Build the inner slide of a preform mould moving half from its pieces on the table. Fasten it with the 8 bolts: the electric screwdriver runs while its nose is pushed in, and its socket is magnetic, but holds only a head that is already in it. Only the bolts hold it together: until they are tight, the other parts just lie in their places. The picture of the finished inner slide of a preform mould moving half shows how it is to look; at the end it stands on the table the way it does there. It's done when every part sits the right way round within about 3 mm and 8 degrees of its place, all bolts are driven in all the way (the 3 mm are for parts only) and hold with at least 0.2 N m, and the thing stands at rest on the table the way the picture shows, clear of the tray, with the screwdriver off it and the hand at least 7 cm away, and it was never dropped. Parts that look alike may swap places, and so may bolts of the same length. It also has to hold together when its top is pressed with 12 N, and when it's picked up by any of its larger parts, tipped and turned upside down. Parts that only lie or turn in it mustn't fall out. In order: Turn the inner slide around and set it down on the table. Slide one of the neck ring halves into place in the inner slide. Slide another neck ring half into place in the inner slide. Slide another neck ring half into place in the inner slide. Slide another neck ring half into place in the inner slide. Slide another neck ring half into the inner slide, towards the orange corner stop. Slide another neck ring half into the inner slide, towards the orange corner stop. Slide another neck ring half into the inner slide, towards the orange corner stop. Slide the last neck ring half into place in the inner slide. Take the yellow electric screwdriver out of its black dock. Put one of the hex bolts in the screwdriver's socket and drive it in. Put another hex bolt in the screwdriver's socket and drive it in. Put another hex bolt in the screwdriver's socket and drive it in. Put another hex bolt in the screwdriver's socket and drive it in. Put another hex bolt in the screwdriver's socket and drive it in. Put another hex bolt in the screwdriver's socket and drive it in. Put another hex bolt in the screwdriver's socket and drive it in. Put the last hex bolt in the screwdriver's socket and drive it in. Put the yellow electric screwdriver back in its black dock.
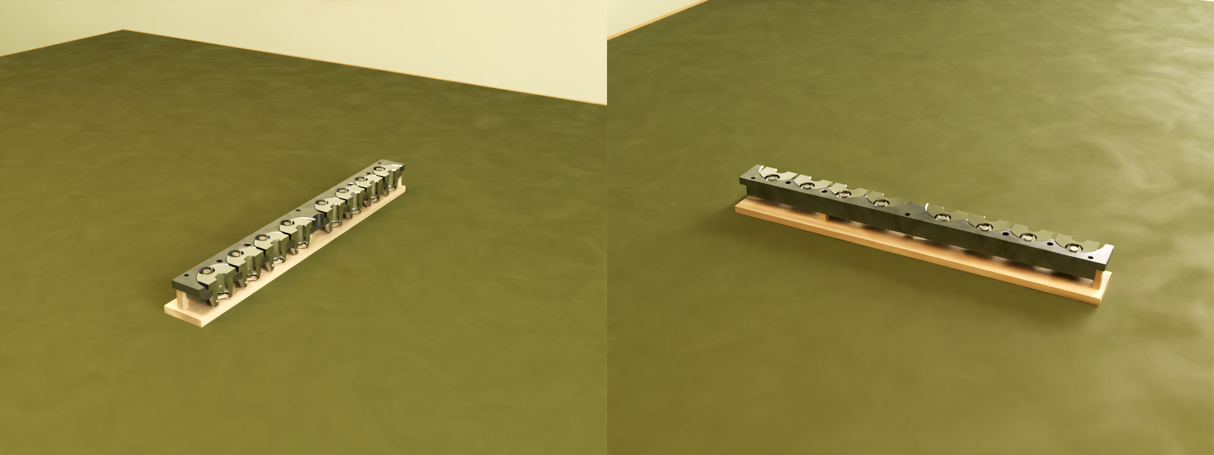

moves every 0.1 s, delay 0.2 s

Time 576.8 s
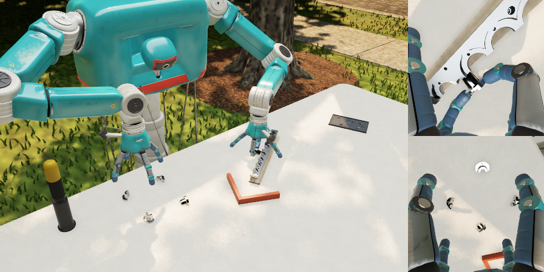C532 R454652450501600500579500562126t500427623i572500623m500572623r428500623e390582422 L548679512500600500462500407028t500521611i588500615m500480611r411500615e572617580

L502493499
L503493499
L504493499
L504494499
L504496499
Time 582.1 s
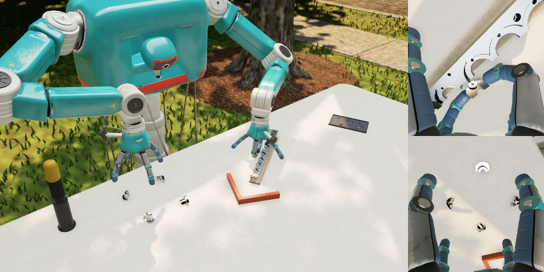C532 R454652450501600500579500562126t500427623i572500623m500572623r428500623e390582422 L548681511500600500462500407029t500522611i588500615m500479611r411500615e572617580

Lt500502500
Li503500498m500498500r497500498
Li505500496r495500496
L499498501i506500495r494500495
L498496501i505500496
L498495502i504500497
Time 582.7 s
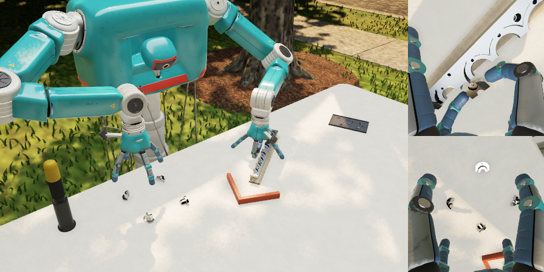C532 R454652450501600500579500562126t500427623i572500623m500572623r428500623e390582422 L548681511500600500462500407035t500524611i591500613m500476611r408500612e572617580

L498495501
L498497501r497500497
hold
L499498501r497500497
Lr498500498
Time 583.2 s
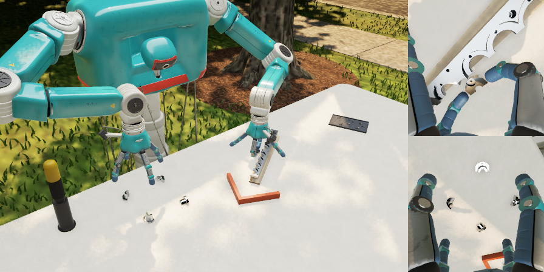C532 R454652450501600500579500562126t500427623i572500623m500572623r428500623e390582422 L547680512500600500462500407036t500525611i596500609m500476611r408500612e572617580

Lr498500498
Lr498500498
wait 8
L500498500
L500498500500501500500
hold
hold
Lt500496500m500504500r494500495
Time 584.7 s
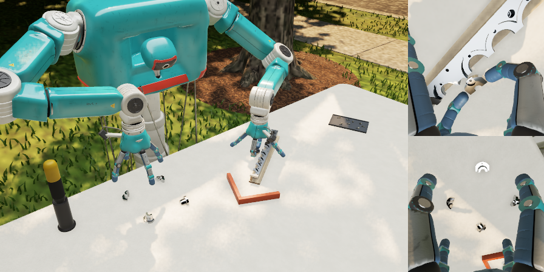C532 R454652450501600500579500562126t500427623i572500623m500572623r428500623e390582422 L547680512500600500461500408036t500525611i596500609m500476611r410500614e572617580

Lt500495500m500505500
Lm500505500
Lt500496500m500505500
Lt500501500m500501499
Lt500499498i499500501m500504497r501500500
Li496500503m500505497r503500503
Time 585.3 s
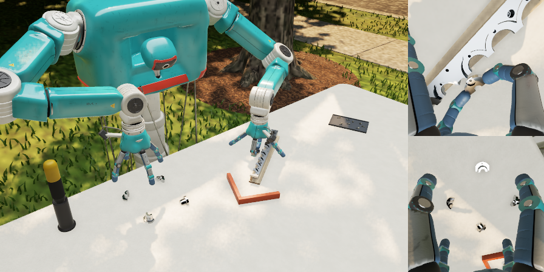C532 R454652450501600500579500562126t500427623i572500623m500572623r428500623e390582422 L547680512500600500461500408027t500520611i596500609m500480612r404500609e572617580

Lt500497499i495500504r505500504
Li495500504r504500503
Li495500504
Lt500498499i495500504r504500503
Li495500503r504500503
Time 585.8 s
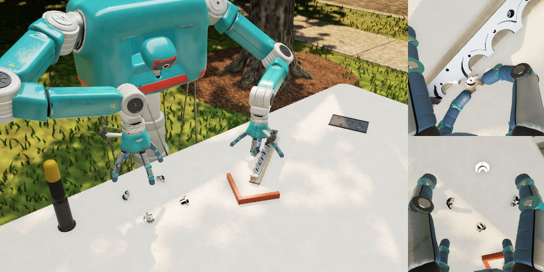C532 R454652450501600500579500562126t500427623i572500623m500572623r428500623e390582422 L547679512500600500461500408026t500520611i591500613m500481611r410500614e572617580

Lt500498499i497500502m500505498r504500503
L500495500t500496498i497500502m500508496r504500502
L500490501t500495498i495500503r503500502
L501488503499500499500i494500503m500509496r504500502
L503490507t500494497i495500503r505500503
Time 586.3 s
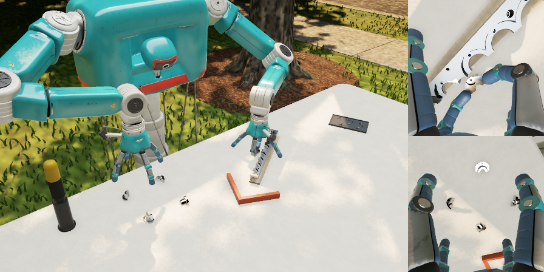C532 R454652450501600500579500562126t500427623i572500623m500572623r428500623e390582422 L548678512500600500461500408026t500520611i585500617m500481611r416500617e572616580

L506494511500500500500i495500502
L507497513i495500502r505500502
L506498511i496500502m500509495
L503498508500499500500i497500501r503500501
L502498505r503500501
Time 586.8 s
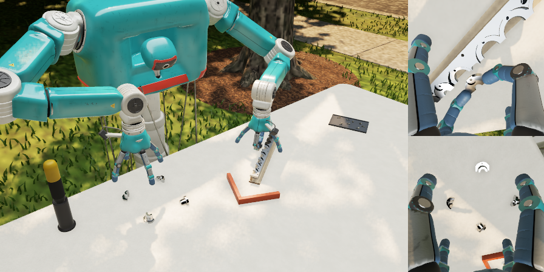C532 R454652450501600500579500562126t500427623i572500623m500572623r428500623e390582422 L550676517500600499461500408025t500520611i577500621m500481612r422500621e574614585

hold
hold
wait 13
L501498500
L503498499500501500500
L504498498
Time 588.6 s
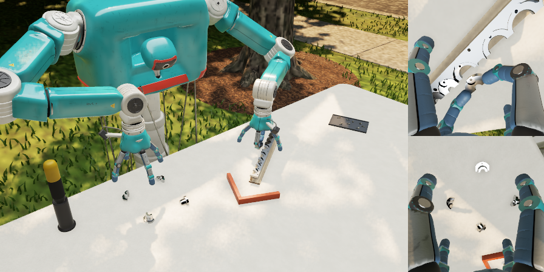C532 R454652450501600500579500562126t500427623i572500623m500572623r428500623e390582422 L551676518500600500462500408025t500520611i575500622m500481612r425500622e575613586

L505498498
L505498498
L505498498
L504498499
L504498499
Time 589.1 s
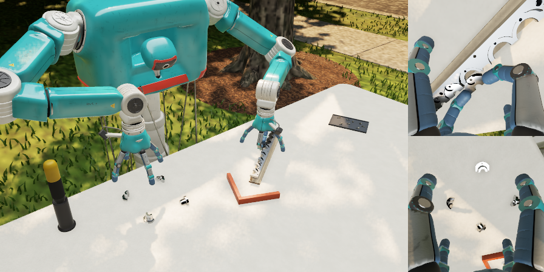C532 R454652450501600500579500562126t500427623i572500623m500572623r428500623e390582422 L554676516500600500461500408025t500520611i575500622m500481612r425500622e575612586

L504499498
L503499499
L502500499
hold
L500500500
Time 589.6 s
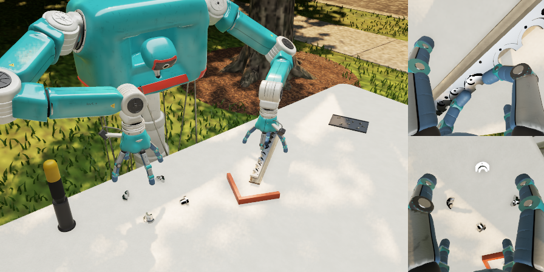C532 R454652450501600500579500562126t500427623i572500623m500572623r428500623e390582422 L556676516500600500461500408025t500520611i575500622m500481612r425500622e575612585

L500500500
L500500500
hold
hold
L500498500
hold
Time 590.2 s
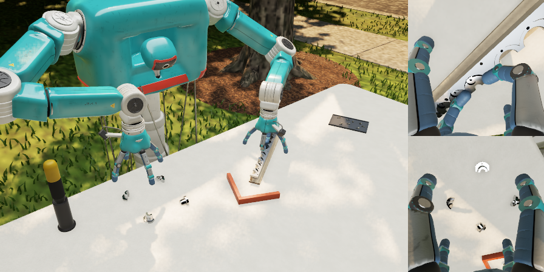C532 R454652451501600500579500562126t500427623i572500623m500572623r428500623e390582422 L556677516500600500461500408025t500520611i575500622m500481612r425500622e575612585

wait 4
Lt500490494i503500499m500516490r498500499
L499498500t500486491m500521485
Lt500493496i501500500m500511494r499500500
Lt500501500i498500501m500501500r501500500
Lt500502500m500499500
Lt500504500m500497500
Lt500505500i499500500m500495500
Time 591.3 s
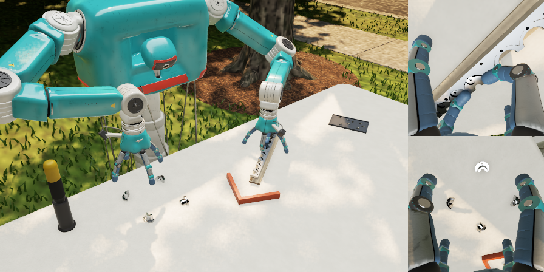C532 R454652450501600500579500562126t500427623i572500623m500572623r428500623e390582422 L556676516500600500461500408025t500520611i576500621m500481612r424500621e575612585

Lt500503500i506500497r494500498
Li512500494m500497499r489500495
Li512500494r484500491
Li513500491r489500493
L500498501i510500493r490500493
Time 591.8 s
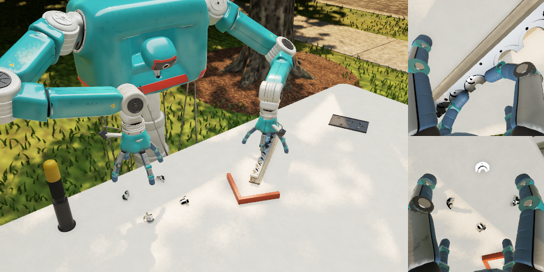C532 R454652450501600500579500562126t500427623i572500623m500572623r428500623e390582422 L556676516500600500461500408034t500524611i582500619m500476612r418500619e575612585

L500495501t500501500i509500493m500499500r493500494
L500490501
L500486500m500499500r497500497
L500485500
L500487501
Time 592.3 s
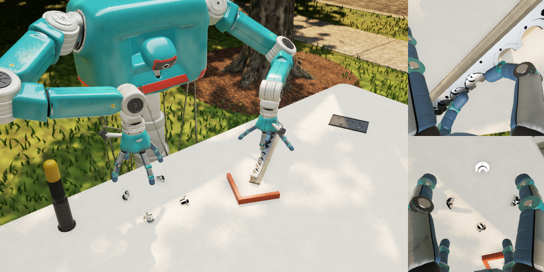C532 R454652450501600500579500562126t500427623i572500623m500572623r428500623e390582422 L556674516500600500461500408036t500525611i596500609m500475611r406500610e576611585

L499490501i501500499
L499493501
hold
hold
hold
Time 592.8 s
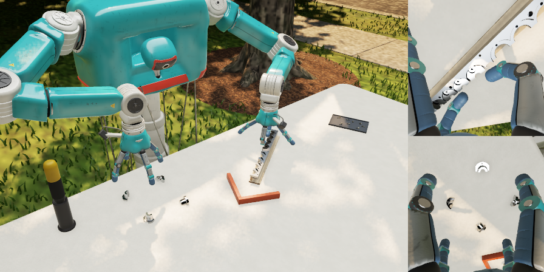C532 R454652450501600500579500562126t500427623i572500623m500572623r428500623e390582422 L556669516500600500461500408037t500525611i595500609m500475611r404500609e577609585

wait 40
R500497501 L500496500
R499492501 L500491500
R499486501 L500482500
R500481500 L500471501
R501476500 L500462501
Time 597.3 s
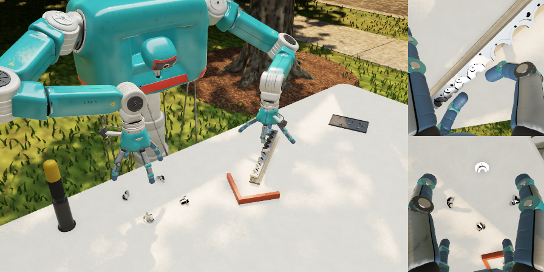C532 R454649451501600500579500562126t500427623i572500623m500572623r428500623e390580421 L556666516500600500461500408037t500525611i595500610m500475611r404500609e578608585

R500471500 L499456501
R499468500 L499452500
R499467500 L499452500
R499468499 L499454500
R499471500 L499456500e509470493
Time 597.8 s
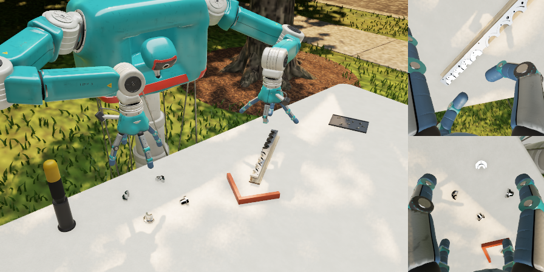C532 R454634450501600499579500561126t500427623i572500623m500572623r428500623e389572421 L556643516500600499461500408037t500525611i595500610m500475611r404500609e582598583

R499475501 L500459500e509465495
R500478501 L501465500e507466497
R500481501 L501471500
R499485501 L500477501
R499487501 L499481501
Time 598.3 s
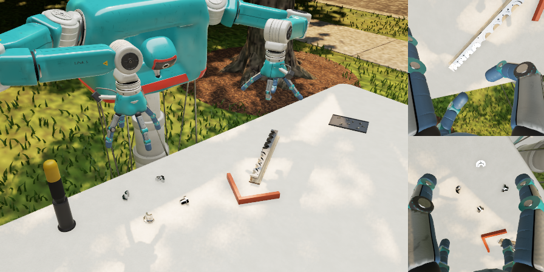C532 R454622450501600499579500561126t500427623i572500623m500572623r428500623e388565421 L556624516500600499461500408037t500525611i595500610m500475611r404500609e586582581

R500490501 L499486501e502488499
R500493501 L500491501
L500495501
hold
hold
